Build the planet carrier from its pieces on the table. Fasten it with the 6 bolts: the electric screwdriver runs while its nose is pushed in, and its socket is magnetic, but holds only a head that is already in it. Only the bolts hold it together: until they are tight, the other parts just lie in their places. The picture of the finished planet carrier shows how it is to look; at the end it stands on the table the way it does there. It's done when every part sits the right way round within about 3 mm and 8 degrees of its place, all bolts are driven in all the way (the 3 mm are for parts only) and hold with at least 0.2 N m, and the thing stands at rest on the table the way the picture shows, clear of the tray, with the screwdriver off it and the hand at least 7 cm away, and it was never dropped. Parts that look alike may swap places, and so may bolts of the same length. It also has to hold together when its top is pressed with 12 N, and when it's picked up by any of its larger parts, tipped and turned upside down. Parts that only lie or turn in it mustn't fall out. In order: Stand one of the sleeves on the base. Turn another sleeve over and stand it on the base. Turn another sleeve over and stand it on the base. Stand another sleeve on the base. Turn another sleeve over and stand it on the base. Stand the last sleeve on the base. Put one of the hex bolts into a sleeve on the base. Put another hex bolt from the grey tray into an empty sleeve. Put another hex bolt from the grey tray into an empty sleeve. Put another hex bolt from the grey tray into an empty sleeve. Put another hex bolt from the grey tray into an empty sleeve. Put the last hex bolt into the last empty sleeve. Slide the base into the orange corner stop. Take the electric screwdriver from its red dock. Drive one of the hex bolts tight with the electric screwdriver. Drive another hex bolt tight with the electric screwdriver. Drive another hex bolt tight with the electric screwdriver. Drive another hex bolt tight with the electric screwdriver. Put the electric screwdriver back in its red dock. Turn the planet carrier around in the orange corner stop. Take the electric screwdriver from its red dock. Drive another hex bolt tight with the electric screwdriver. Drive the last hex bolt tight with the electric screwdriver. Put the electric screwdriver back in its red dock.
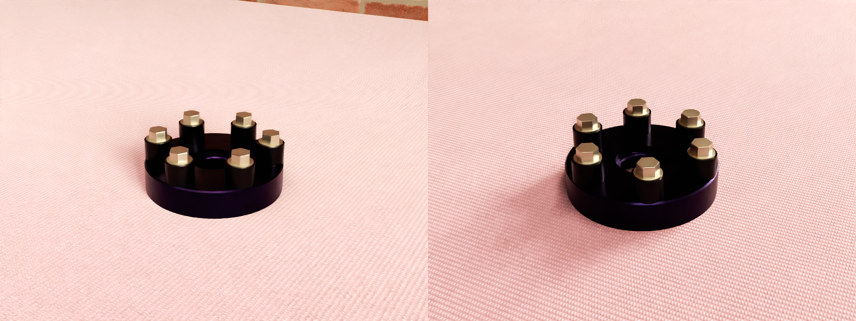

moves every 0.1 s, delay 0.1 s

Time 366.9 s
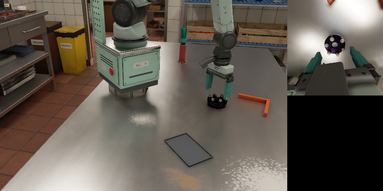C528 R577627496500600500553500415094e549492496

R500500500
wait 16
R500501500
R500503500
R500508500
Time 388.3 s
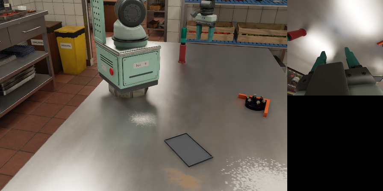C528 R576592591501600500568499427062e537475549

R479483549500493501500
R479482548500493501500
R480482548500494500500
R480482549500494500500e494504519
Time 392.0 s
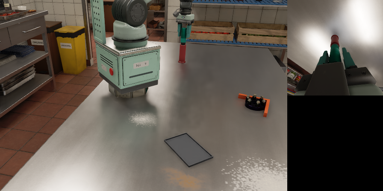C528 R558604634500600500581500442046e538492578

R500513500
R500507500
hold
hold
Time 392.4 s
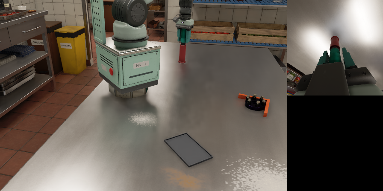C528 R558609634500600500581500442046e538493579

R500501500500500500460
R500501500500500500460
R500501500500500500460
R500501500500500500460
R501501499500500500490
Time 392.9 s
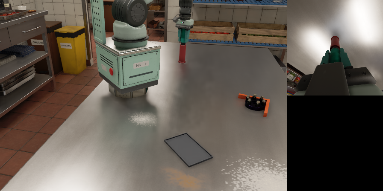C528 R558609634500600500581500442033e538493579

R501501499500500500490
R501501499500500500490
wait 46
R501499499
R501495499
R500484499
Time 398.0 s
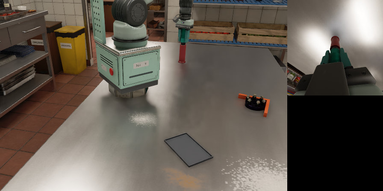C528 R558609634500600501582501442033e538493579

R500470499e495484488
R500456501
R501448500
R500445500
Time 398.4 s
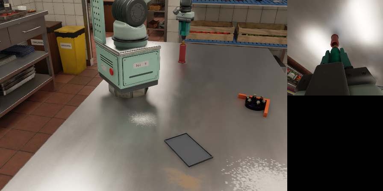C528 R558595634500600500581500442033e536488574

R499448500
R500456501
R501466500
R501482496500502500500
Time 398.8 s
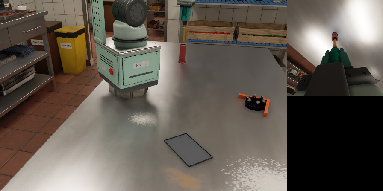C528 R558574634500600500581500442033e530478567

R504492491500504500500
R508500480500509500500
R511502471500514500500
R514503462500517500500
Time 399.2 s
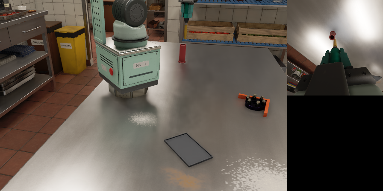C528 R561572626500600501574500432033e528474562

R516504458499518500500
R516505456499519500500
R517505455500520500500
R517505455500520500500e500493479
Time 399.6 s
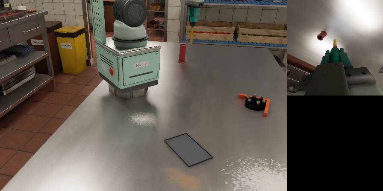C528 R568575608500600500552500415033e527470554

R517504456500520500500
R517504455500520500500
R516503457500519500500
R516503456499519500500
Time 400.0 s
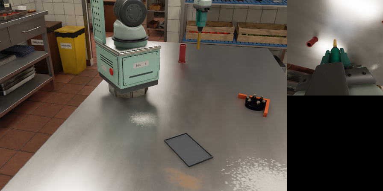C528 R574577592500600500529500404033e527468548

R517503456499520500500
R517503456500520500500
R516504456500520500500
R516504456500519500500
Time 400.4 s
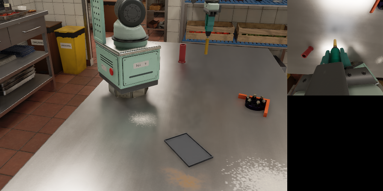C528 R582579571500600500497500400033e527467541

R516504456500519500500
R516504456500519500500
R516504457499519500500
R516504456499520500500
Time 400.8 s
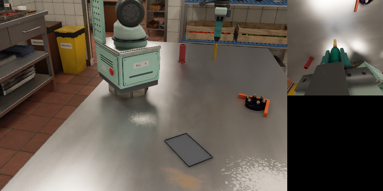C528 R589581552500600500469500405033e530468535

R516504457500520499500
R516505456500520499500
R516506455500519500500
R516505456500519500500e513509483
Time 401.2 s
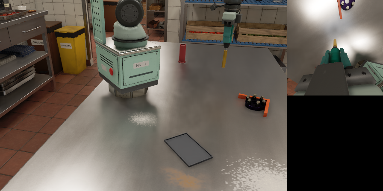C528 R594583536500600500446500416033e533470531

R517504455500520500500
R516503456499520500500
R516504456499520500500
R516504458500519499500
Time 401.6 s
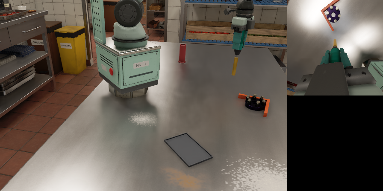C528 R602585515500600500422500437033e540475524

R516504457500519499500
R516504455500520500500
R516504456500519500500
R514507462500517500500
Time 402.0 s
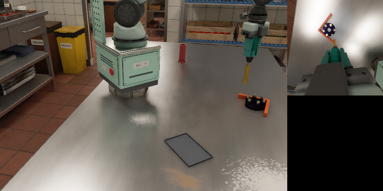C528 R609587497500600500408500462033e546481517

R512511468500514500500
R508517478499510500500
R505521487499506499500
R502517495
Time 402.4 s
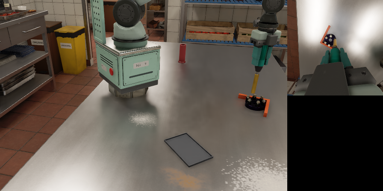C528 R613593487500600500403500476033e550486513

R500510498
R500504500
hold
hold
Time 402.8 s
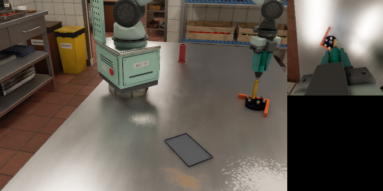C528 R613597487501600499403500477033e553489512

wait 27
R499500501
R498501503
R498501505501500500500
R498501505
R498502505
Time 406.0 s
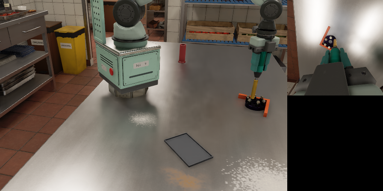C528 R612597488501600500403501477033e553489513

R498502505
R498502505
R498501504
R499501502
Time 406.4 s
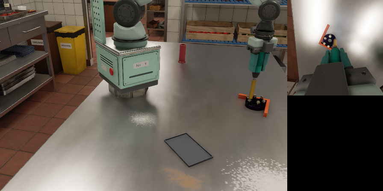C528 R611599490500600500403501477033e552488513

R500502501
R500503500
R500502500
R500502500
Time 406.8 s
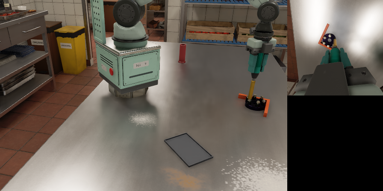C528 R611600490501600500403501477033e553489513

R500502500
R500499500
hold
hold
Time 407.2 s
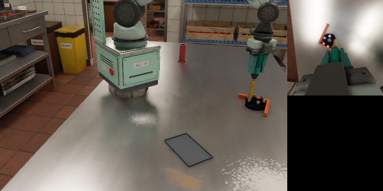C528 R611600490500600500403500477033e553489513

hold
hold
hold
hold
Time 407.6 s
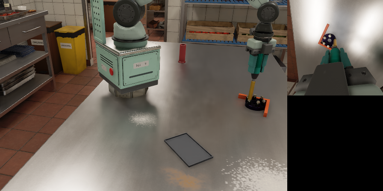C528 R611600490501600500403501477033e553489513

R501501500
R501502500
R501504500
R501506499
R502505499
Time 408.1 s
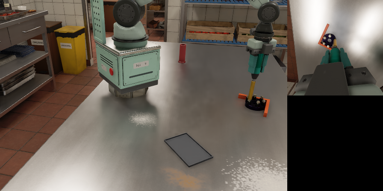C528 R611601490500600500403500477033e554490513

R502504499
R502504500
R501504501
R499503501
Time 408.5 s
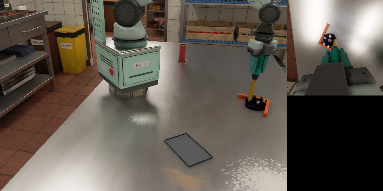C528 R612601490500600501403500477033e554490513

R498503501
R498503499
R498504497499500500500
R499504496
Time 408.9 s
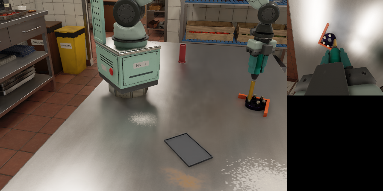C528 R611601491500600501403501477033e553490513

R500503496
R501503497
R500503499
hold
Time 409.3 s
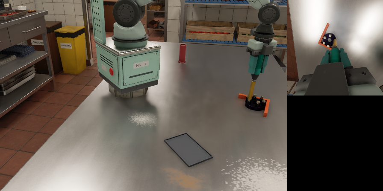C528 R612601490500600502403500477033e554490513

hold
hold
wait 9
R500504498
R500504497
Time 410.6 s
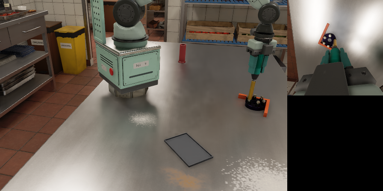C528 R612601490500600502403500477033e554490513

hold
R499503497
R498503497
R498504496
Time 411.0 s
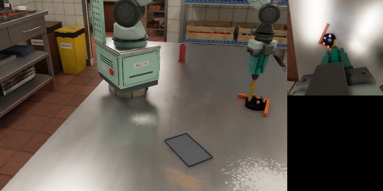C528 R612601490500600502403500477033e554490513

R499504496
R500503497
R502501498
R502502499
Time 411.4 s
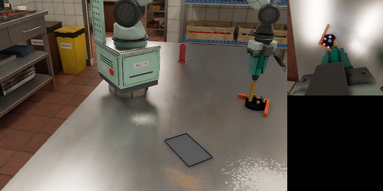C528 R612601489500600501403501477033e554490512

R502502500
R501502501
R500501501
R498501501
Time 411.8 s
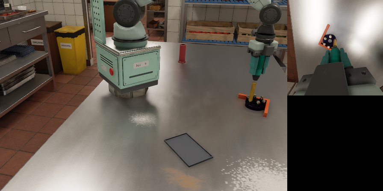C528 R612602490499600501403500477033e554491513

R497501501
R497502500
R498502498
R498502497
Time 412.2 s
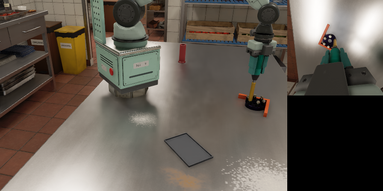C528 R612601490501600501403501477033e554490513

R499502497
R500502498
R501502499
hold
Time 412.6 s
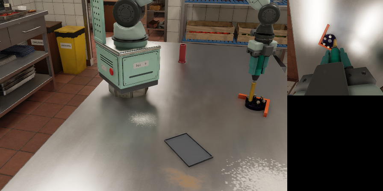C528 R612601489500600501403501477033e554490512

hold
hold
R499501500
hold
hold
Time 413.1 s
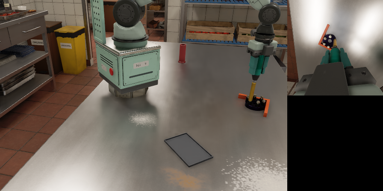C528 R612601490500600501403500477033e554490513

hold
R500502499
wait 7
R499503500
R499504501
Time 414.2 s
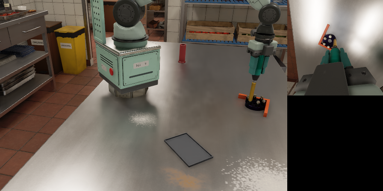C528 R612602490500600501403500477033e554491513

R499505501
hold
R500505500
R500505500
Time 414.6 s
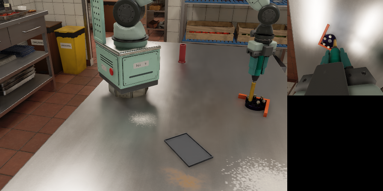C528 R612602490500600500403500477033e554491513

R499505500
R499505500
R499505500
R499505500
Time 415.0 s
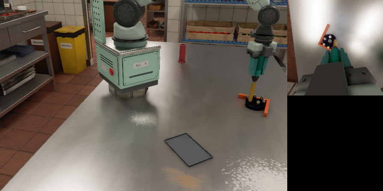C528 R612603490500600500403500477033e554491513

R499505500
R499506500
hold
hold
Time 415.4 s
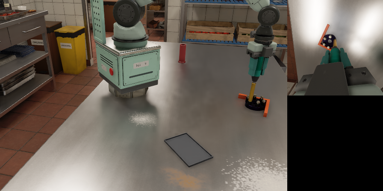C528 R612603490500600501403500477033e555491513

hold
R499506500
hold
hold
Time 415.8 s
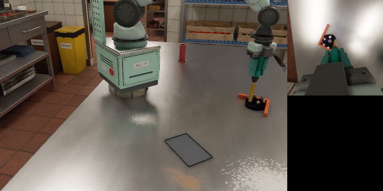C528 R612603490500600501403500477033e555492513

hold
R499506500
hold
hold
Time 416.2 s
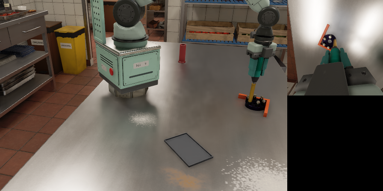C528 R612604490500600501403500477033e555492513

R499506500
hold
R499506500
hold
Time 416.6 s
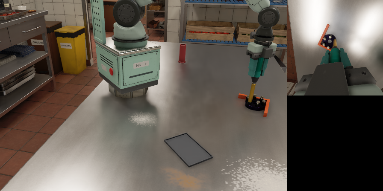C528 R612604490500600500403500476033e555492513

R499506500
hold
hold
hold
hold
R499507500
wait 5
Re508506518
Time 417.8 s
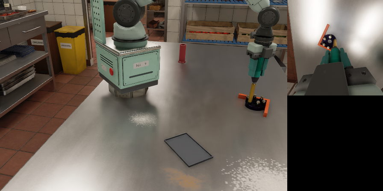C528 R612604490500600500403500477033e555492513

R499500500
R499485501
R498476500
R498480500
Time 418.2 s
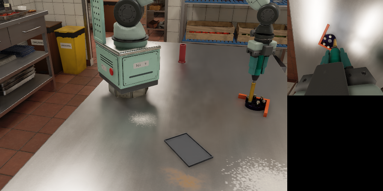C528 R612600490500600500403500477033e555491518

R500493500
hold
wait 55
R501499499
R503500498
